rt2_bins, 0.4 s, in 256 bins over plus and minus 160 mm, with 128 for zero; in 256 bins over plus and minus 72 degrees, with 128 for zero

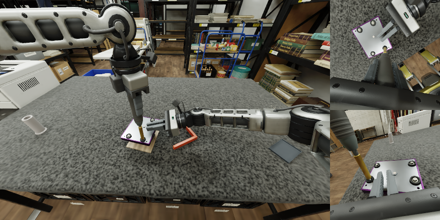R 452 53 108, 0 97 -24, 100 0 -1, 9. L 405 80 248, 0 0 -100, -81 -58 0, 32. Base. Camera 125 -3 469, 77 -2 -64, -3 -100 0

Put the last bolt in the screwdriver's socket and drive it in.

0 128 128 128 128 128 128 232 128 128 123 128 128 128 255 128 128 128
